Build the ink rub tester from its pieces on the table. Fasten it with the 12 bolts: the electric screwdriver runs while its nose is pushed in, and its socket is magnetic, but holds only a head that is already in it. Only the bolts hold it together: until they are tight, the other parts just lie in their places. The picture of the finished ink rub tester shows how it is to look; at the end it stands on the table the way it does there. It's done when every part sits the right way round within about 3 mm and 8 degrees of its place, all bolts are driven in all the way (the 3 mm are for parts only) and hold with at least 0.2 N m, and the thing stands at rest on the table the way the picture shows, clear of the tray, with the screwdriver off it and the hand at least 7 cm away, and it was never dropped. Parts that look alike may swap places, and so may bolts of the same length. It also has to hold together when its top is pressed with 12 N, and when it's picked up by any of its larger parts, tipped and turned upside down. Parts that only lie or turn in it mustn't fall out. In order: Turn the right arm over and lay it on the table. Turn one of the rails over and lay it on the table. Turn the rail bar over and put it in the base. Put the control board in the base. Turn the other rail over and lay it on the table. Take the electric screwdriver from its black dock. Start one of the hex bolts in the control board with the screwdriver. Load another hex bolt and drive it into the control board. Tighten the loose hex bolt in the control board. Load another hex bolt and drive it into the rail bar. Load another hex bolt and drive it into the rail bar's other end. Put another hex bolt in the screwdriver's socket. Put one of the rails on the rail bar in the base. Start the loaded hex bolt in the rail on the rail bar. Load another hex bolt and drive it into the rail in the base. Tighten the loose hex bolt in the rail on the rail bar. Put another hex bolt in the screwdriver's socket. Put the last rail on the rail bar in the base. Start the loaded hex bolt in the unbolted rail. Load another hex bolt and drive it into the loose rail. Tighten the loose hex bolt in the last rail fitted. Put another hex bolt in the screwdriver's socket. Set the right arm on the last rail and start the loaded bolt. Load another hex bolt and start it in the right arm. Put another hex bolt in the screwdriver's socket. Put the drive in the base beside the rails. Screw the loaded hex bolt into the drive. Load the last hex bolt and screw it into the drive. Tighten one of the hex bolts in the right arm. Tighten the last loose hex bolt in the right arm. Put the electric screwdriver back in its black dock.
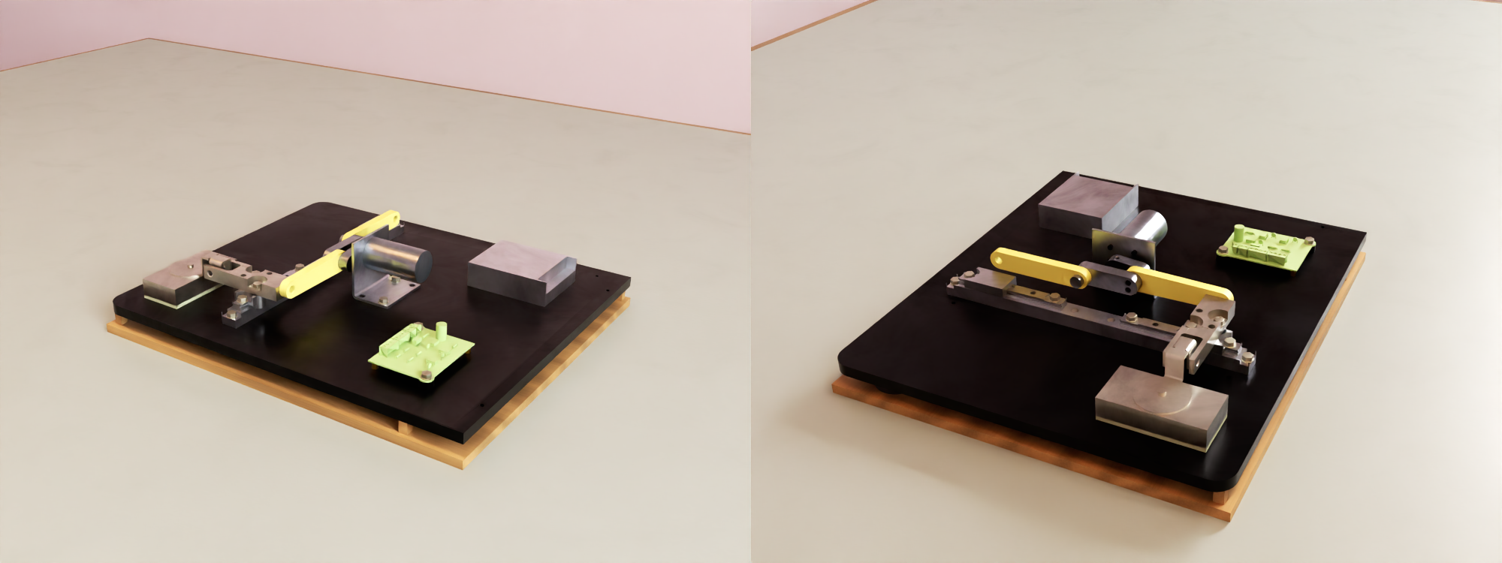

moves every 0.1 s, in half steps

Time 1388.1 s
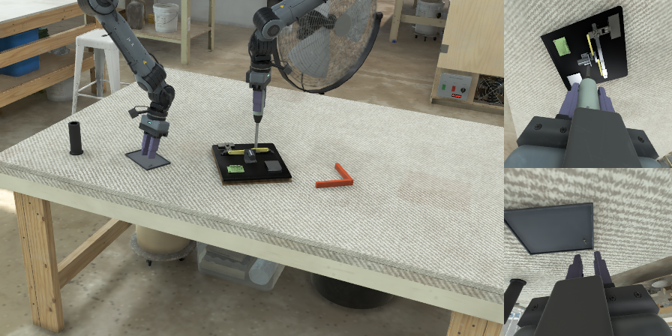C527 R422716683481596477573498432029e391584679 L514671704498600499522502598034e574564721

R500492500
R502488501500500500527e500492493
R502484501
R501482498500500500527
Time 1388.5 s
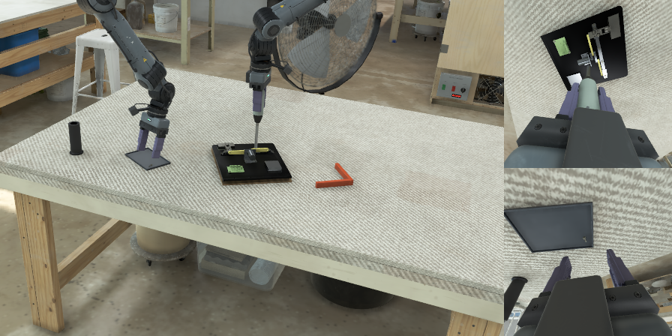C527 R422714683481596477573498432071e390582678 L514671704498600498522502598034e574564721

R499484497
R501486498500500500509
R500490500
R498494499
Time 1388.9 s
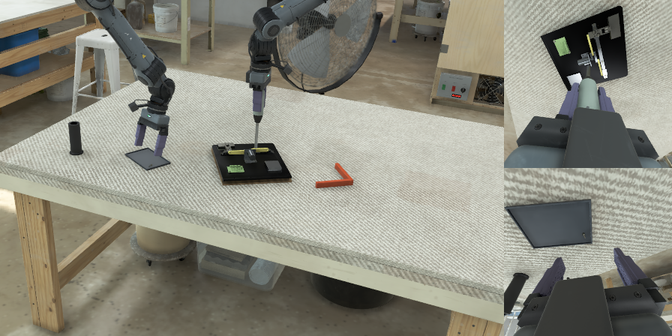C527 R422711683481596477573498432094e388581677 L514671704498600498522502598034e574564721

R498496499
hold
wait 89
R500500500500500500494
R500502500
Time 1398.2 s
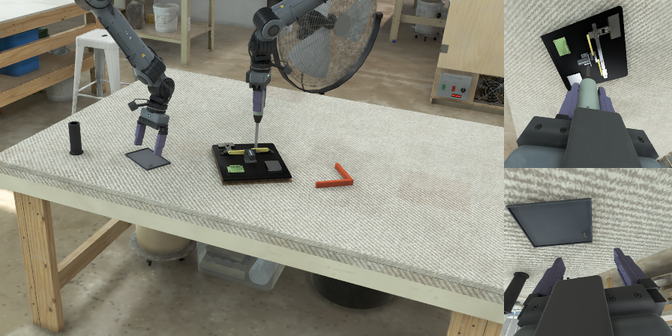C527 R422710683481596477573498432094e388580677 L514671704498600499522502598034e574564721

R500504500500498500477
R499508502
R500510500500496500469
R500514500500496500500
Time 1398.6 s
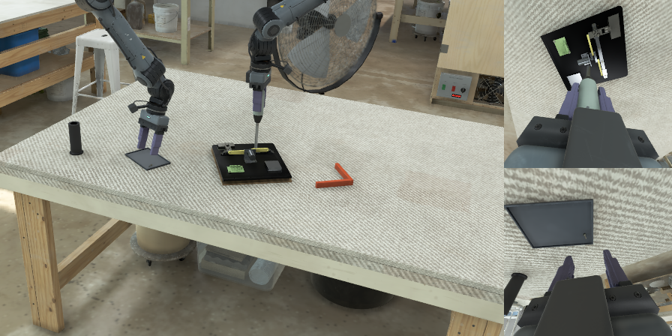C527 R422712683482596477575498434050e389581677 L514671704498600499522502598034e574564721

R500516500500494500473
R499518502500494500500
R498516503500496500491
R501512503500498500500
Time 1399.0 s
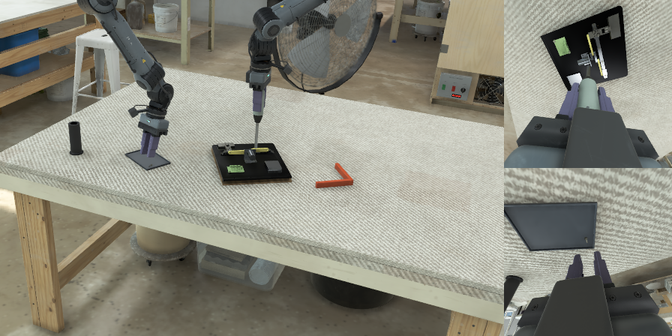C527 R422716683482596476577499436024e390583678 L514671704498600499522502598034e574564721

R500506500500498500500
hold
hold
R501500498
hold
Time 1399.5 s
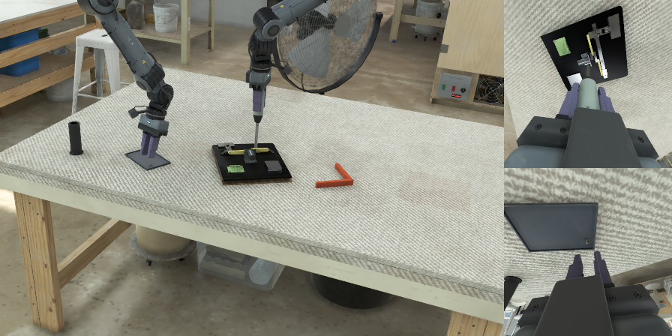C527 R422717683482596476578499437024e391584678 L514671704498600499522502598034e574564721

hold
R500500500
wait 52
R500504500500500500494
R499512502
R499520502500498500485
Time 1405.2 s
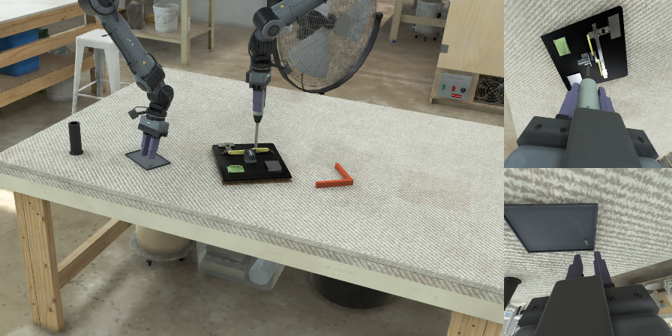C527 R422718683482596476578499437020e392584678 L514671703498600498522502598034e574564721

R500528500
R501530498
R500522500
R500514500
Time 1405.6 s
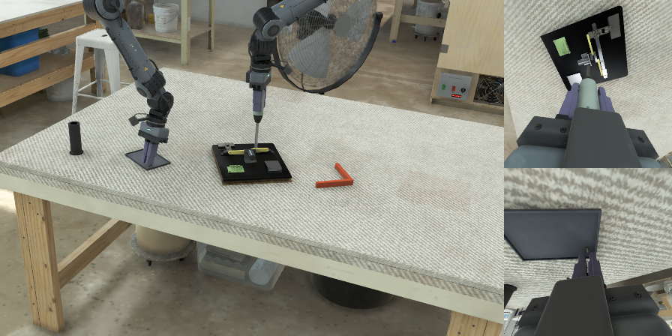C527 R422724683483596476578499437008e395588680 L514671704498600499522502598034e574564721

hold
R502502501
hold
R500500500
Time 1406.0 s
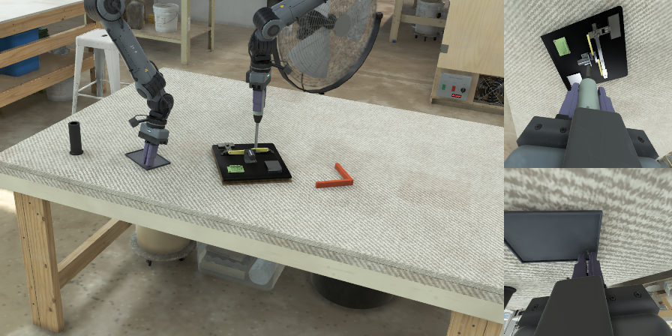C527 R422724683483596476578499437008e395589680 L514671704498600498522502598034e574564721

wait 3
R500502500
R499504497
R498506499
R500506500
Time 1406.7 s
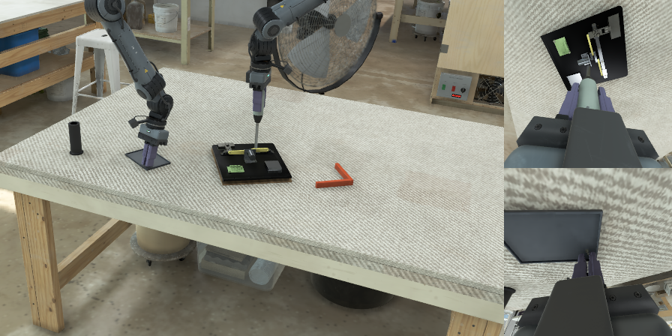C527 R421725683483596476578499437008e395589680 L514671704498600499522502598034e574564721

R500506500
R498506499
R498504499
hold
R498504499499500502492
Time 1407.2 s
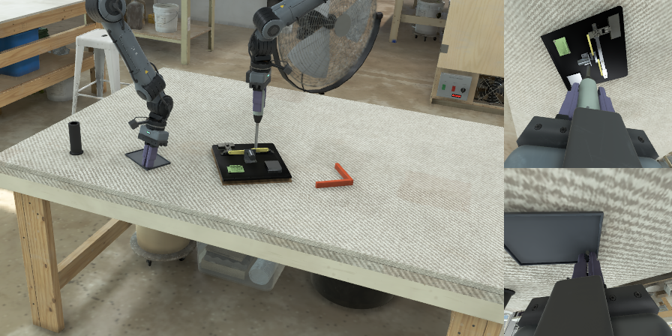C527 R422726683483596476578498437008e396590681 L514671703498600498522502598034e574564721

hold
hold
hold
R497504501500500500500
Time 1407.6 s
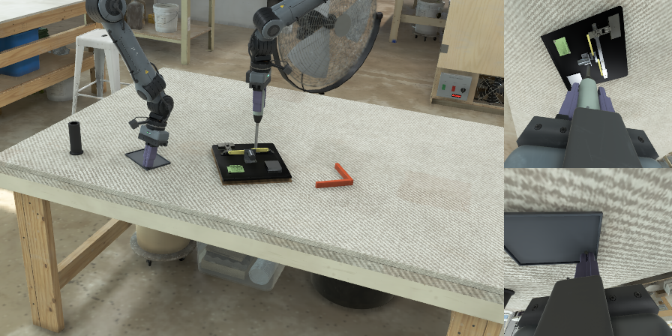C527 R422726683483595476578498437002e396590681 L514671703498600498522502598034e574564721

hold
hold
hold
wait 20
R497500501
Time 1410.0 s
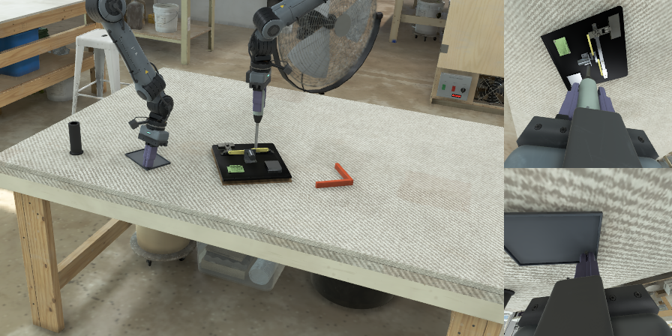C527 R422726683483596476578498437002e396590681 L514671703498600498522502598034e574564721

R499490502
R504476500
R513462498500502496500
R531460495504508489500e482472483
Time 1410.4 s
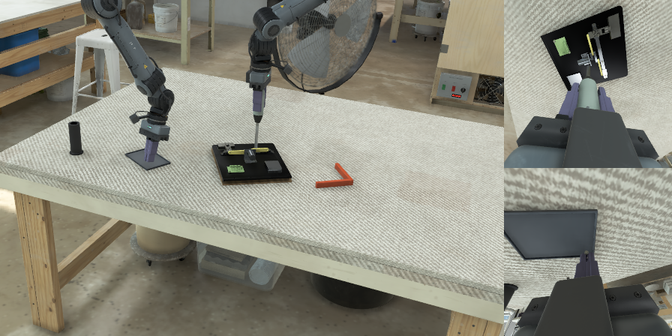C527 R423720683485596477577497436002e393587679 L514671704498600498522502598034e574564721

R561468491507516479500
R589478486510522471500
R600488486513524466500
R602490487512524463500
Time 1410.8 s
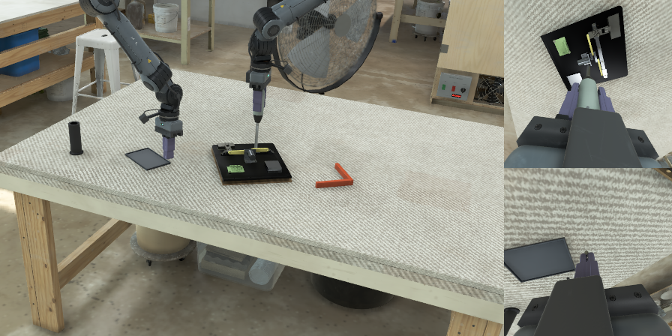C527 R443716681504599485563486424002e392584677 L514671704498600499522502598034e574564721

R603486490512524463500
R606486492512524463500
R606488492512524463500e519512499
R604490491512526463500 L500494500
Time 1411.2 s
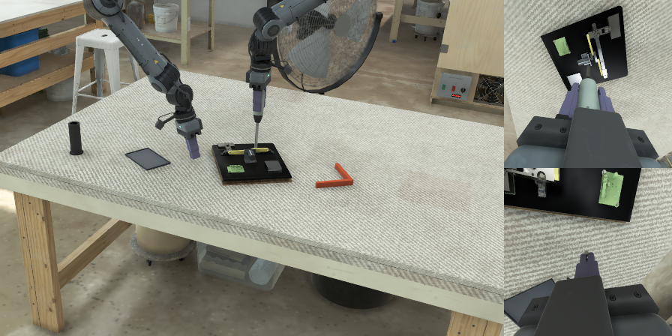C527 R467713679529595491543479412002e395586677 L514671704498600499522502598034e574564721

R604488488512526463500 L500482500
R601488489511524465500 L501468498500498500500
R604488488511524465500 L502450497
R602488487512526463500 L512444486500490500500
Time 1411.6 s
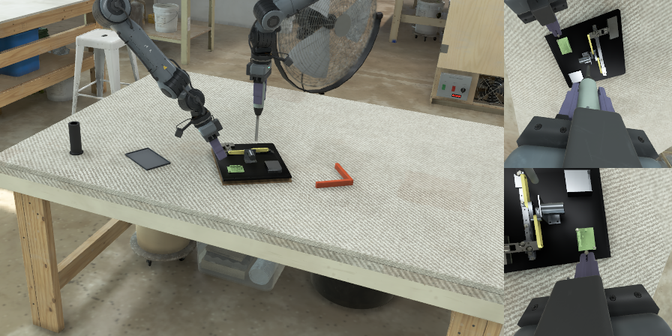C527 R490711677552585492519479404002e400592680 L514663703498600498520502598034e576561720

R602488482512526463500 L529450466500476500500
R600486481512524463500e542534519 L543456449500462500500
R603480481511524465500 L553460436500454500500
R606478484511526465500 L557462429500448500500
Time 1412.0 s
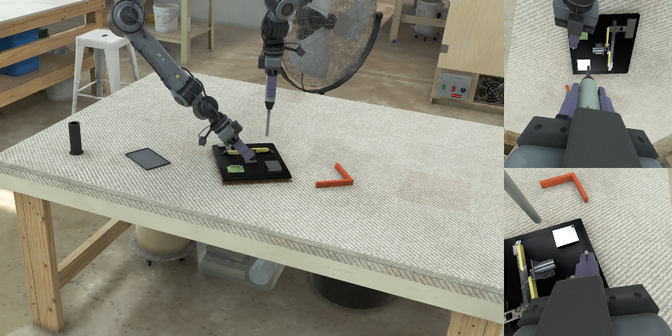C527 R514707673572569487495486401002e409599684 L523653691498600498490502599034e581555721

R603480485511526465500 L558468427500446500500e512478500
R597480487511524465500 L556472431500448500500
R588482488509522468500 L549472438500454500500
R570486494507518476500 L539476451500464500500
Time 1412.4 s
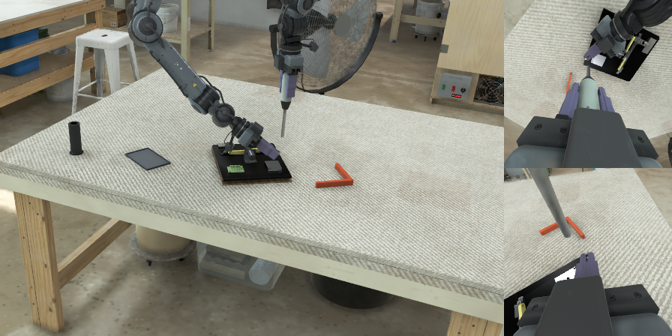C527 R535702670584550478476498403002e422608693 L534647676499600498454501589034e583552721

R546492496504512484500 L526484467498476499500
R523496497502506492500 L512490479498486499500
hold
R500500500 L501498498
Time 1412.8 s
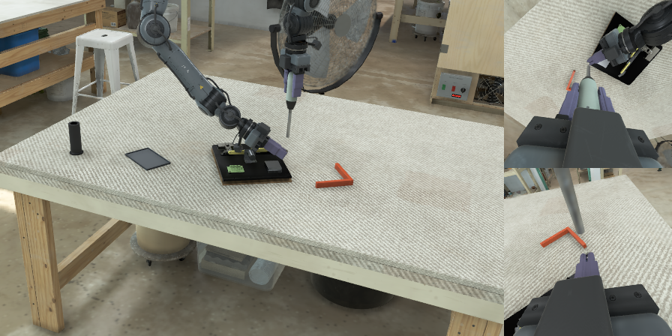C527 R540701669585546475472501404002e428610697 L537646672499600497446502584034e583551721

R500500500
hold
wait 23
R501498498
R501490498500498500500
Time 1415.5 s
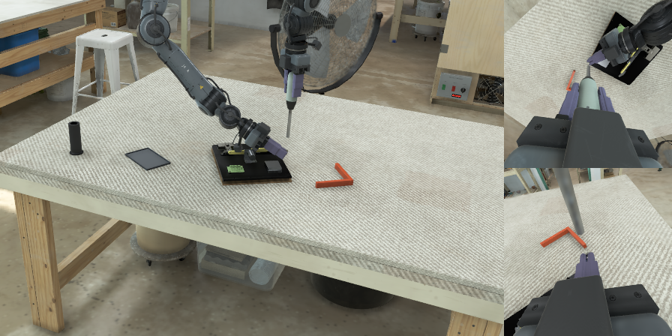C527 R540701669585546475472501404002e428610697 L537646672499600497447502584034e583551721

R500478496500496500500
R499466497500492500500
R500458500500490500500e472478464
R498462499500492500500
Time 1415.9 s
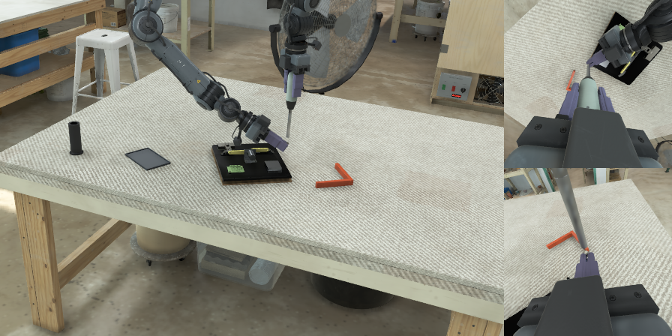C527 R540693669586546480477500403002e423607691 L537646672499600497447502585034e583551721

R497472498500494500500
R500484500500496500500 L500498500
R502492501
R500496500
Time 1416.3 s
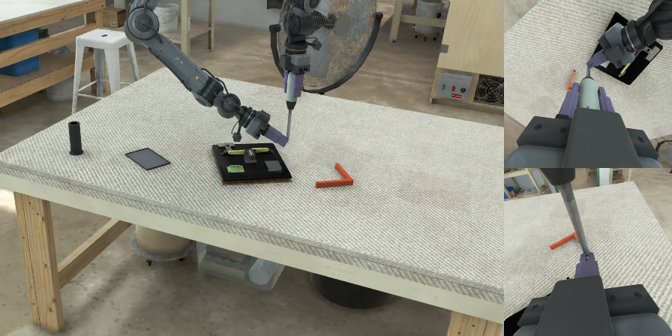C527 R540690669587547482480500402002e420605688 L537646672499600497447502584034e583551721

R498498503
R497498501
hold
R500498496
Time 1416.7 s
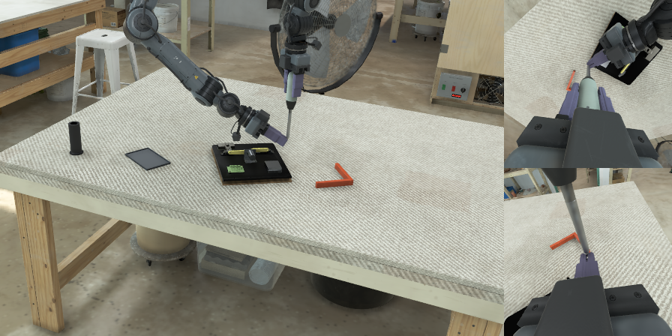C527 R539690669587547482480500402002e420605688 L537646672499600497447502584034e583551721

R504498498500498500500
R503496499500490500500
R500494500500486500500
R498496499499498497500
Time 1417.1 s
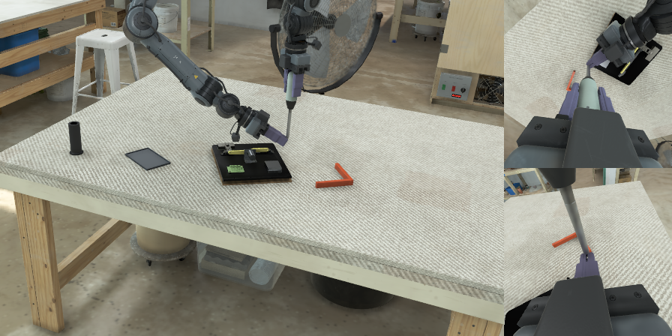C527 R539689669587547487486500401002e420604686 L537646672499600497447502584034e583551721

R502498501499516497500
R500498504500524500500
R499496502500522500500
R499496497499506497500
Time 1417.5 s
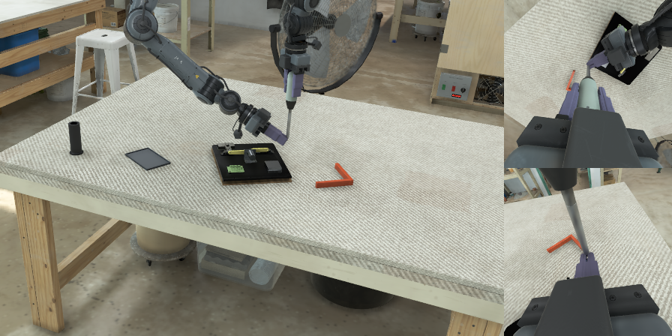C527 R539689669585547475471500404002e419606691 L537646672499600498447501585034e583551721

R501500498501490498500
R499498497500490500500
hold
hold
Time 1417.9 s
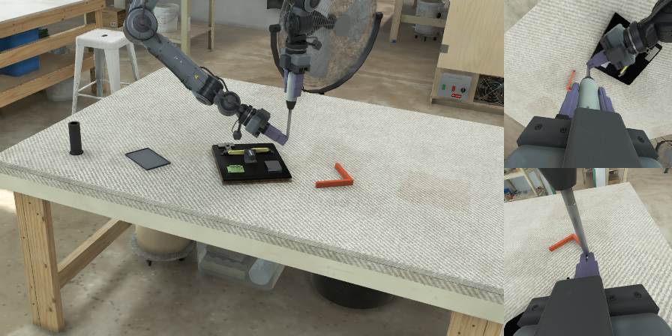C527 R539689669586547479476500403002e419606690 L537646672499600497446502584034e583551721

R500500500
hold
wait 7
L500498500500498500500
L501500498500488500500e498492496
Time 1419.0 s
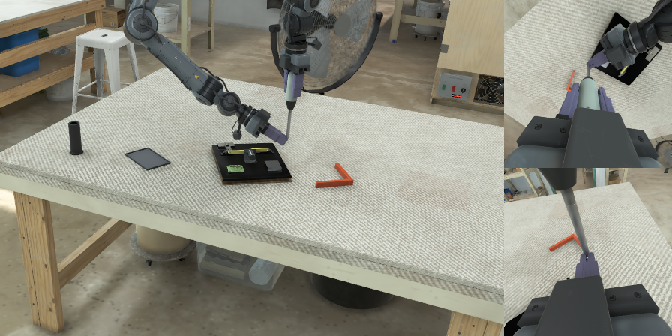C527 R539689669586546479476500403002e419606690 L537646672499600497446502584034e583551721

L501500498500474500500e495486493
L501500498501464498500
L500500500499462497500
L500504500498464499500
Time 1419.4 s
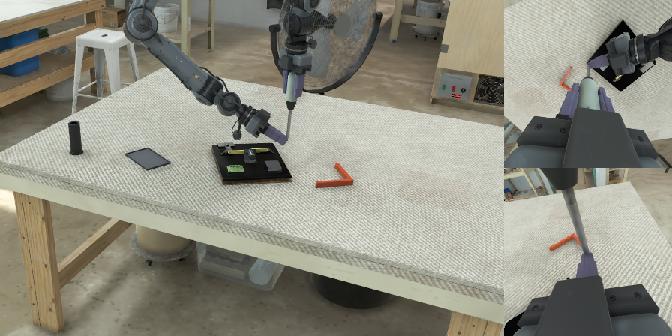C527 R539689669586547479476500403000e419606690 L536646672500600498427501569034e583550721

L500502500500466500500
L500500500500476500500
hold
hold
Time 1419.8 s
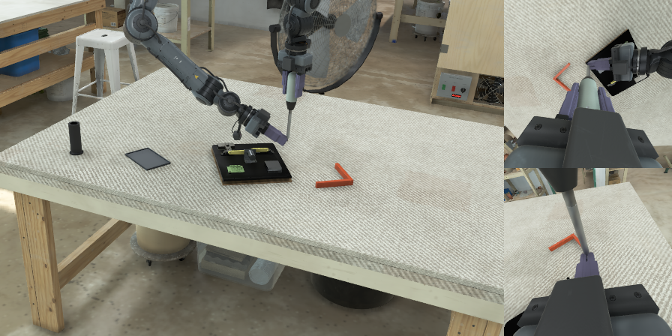C527 R539689669586547479476500403002e419606690 L536646671500600498417501555034e583552721

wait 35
R500500500500500500514
R500500500500500500509
hold
hold
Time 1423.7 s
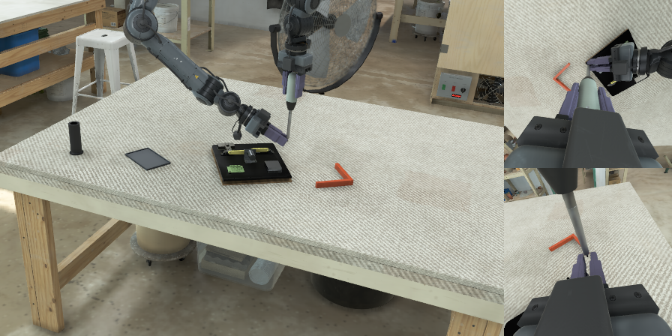C527 R540689669586547479476500403016e419606690 L536647671500600498417501555034e583552721

hold
hold
hold
R493502500
R485506503
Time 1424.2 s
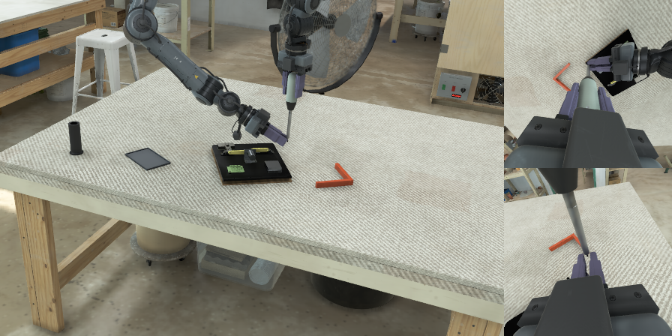C527 R539689669586547479476500403011e419606690 L536647671500600498417501555034e583552721

R468514500501502503500
R455520495501506505500
R439514474502514513500 L494500503500498500500e499492497
R428508449501522522500e457480487 L487506511500496500500e498490496
